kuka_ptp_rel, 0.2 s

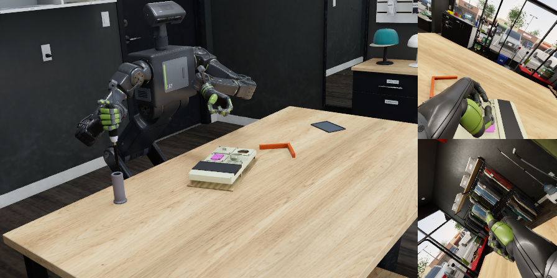R joints -8 50 35 110 -10 -41 141, 463 -635 323, 99 -10 11, -11 -99 10, 0, tips 54 100 77, 22 32 65, 5 28 63, -11 26 61, -27 36 70. L joints 67 2 -77 107 8 -89 142, 484 -169 205, 42 -75 -52, -86 -51 4, 2, tips 18 -35 106, 18 -59 108, 6 -44 74, -10 -40 66, -21 -39 60. Torso joints 337. Base. Camera 1661 -1586 731, -62 71 -32, 76 64 -6

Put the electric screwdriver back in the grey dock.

R: PTP_REL {A1 0.98, A2 -0.09, A3 -0.60, A4 -2.59, A5 -0.51, A6 2.16, A7 0.19}
L: PTP_REL {A1 0.03, A2 0.04, A3 0.04, A4 0.08, A5 0.03, A6 -0.05, A7 -0.01}
L: GRIP(1.8)
